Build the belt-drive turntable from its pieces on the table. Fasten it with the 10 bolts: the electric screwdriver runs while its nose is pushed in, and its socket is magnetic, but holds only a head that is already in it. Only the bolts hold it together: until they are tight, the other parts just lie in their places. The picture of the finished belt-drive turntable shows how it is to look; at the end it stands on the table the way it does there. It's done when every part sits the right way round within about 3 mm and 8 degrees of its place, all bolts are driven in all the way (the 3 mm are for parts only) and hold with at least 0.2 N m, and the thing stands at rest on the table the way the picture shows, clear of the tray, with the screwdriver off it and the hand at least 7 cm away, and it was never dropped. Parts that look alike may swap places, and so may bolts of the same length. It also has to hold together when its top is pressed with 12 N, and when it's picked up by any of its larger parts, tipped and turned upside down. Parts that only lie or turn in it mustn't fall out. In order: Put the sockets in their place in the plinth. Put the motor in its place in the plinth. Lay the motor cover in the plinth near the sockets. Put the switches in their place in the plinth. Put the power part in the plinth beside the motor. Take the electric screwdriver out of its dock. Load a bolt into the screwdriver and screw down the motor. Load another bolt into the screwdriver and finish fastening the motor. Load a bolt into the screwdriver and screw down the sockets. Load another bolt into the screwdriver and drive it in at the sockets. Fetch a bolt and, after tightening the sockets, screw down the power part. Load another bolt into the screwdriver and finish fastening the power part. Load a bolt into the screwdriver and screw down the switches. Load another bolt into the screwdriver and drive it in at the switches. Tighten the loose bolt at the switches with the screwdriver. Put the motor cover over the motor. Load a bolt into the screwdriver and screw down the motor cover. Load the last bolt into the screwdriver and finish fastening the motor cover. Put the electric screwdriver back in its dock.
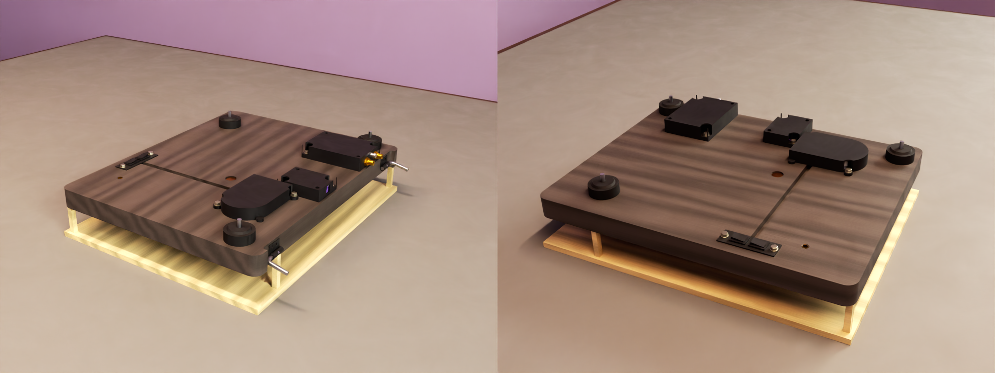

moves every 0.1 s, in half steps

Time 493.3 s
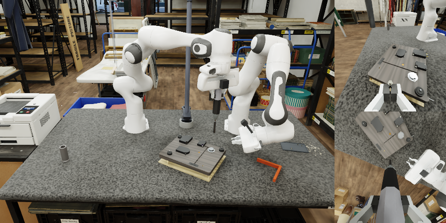C526 R559609514501600497592500540032e467569592 L581671520404526511511500599002e641566590

L401480473503486528500
L409482474501488520500
L425484480501492512500
L443488487500496506500
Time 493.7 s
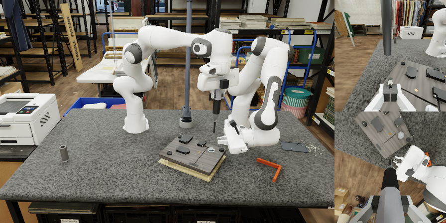C526 R559609514501600497592500540032e467569592 L562668515401511504504500600002e640570584

L466494492
L484498497500498502500
hold
hold
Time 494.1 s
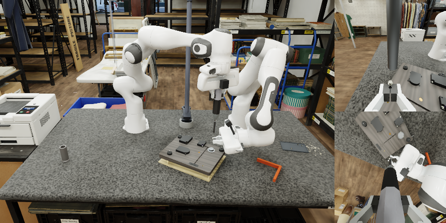C526 R559609514501600497592500540032e467569592 L557667514400509502502500600002e639570583

hold
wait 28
R500504500
R502514498
R500520498
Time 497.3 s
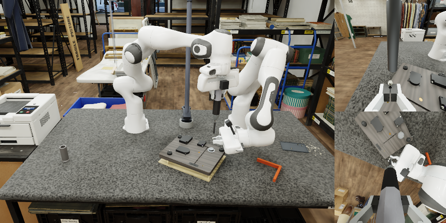C526 R559610514501600497592500540032e467569592 L558667514400509502502500600002e639570583

R498518498
R498512500
R500510500
R500508500
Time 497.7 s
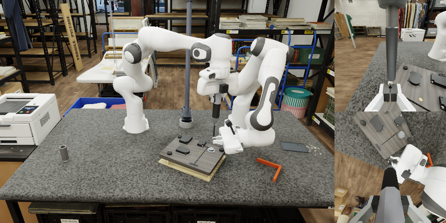C526 R559614514501600497592500540032e466569592 L558667514400509502502500600002e639570583

R500506500
R500506500
R500504500
R498504498
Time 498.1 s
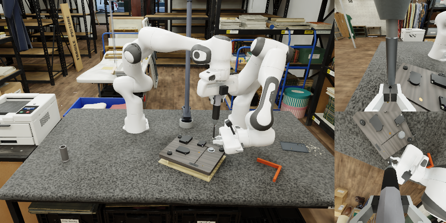C526 R559616514501600497592500540032e466569592 L558667514400509502502500600002e639570583

R498504498
R498506498
R498510498
R498514498
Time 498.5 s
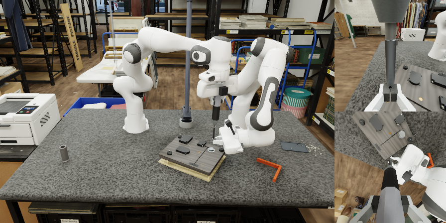C526 R558616514501600497592500540032e466569592 L558667514400510502502500600002e639570583

R498516500
R500514500
hold
L500494500500500500504
